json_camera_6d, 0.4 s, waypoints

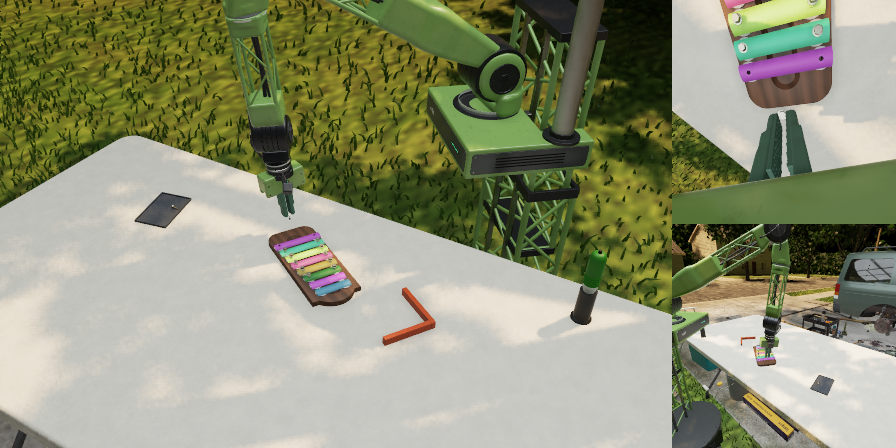R -124 -22 1826, 13 82 56, -84 38 -37, 8. Base. Camera 1123, 1 -81 -59
{"arm": {"position": [-0.124, -0.022, 1.826], "rotation": [0.520, 0.425, -0.741, -0.845, 0.385, -0.372], "gripper": 0.008}, "base": [0.000, 0.000, 0.000]}

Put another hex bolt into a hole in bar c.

{"arm": {"position": [-0.087, -0.009, 1.816], "rotation": [0.631, 0.196, -0.750, -0.748, 0.409, -0.523], "gripper": 0.000}, "base": [0.000, 0.000, 0.000]}
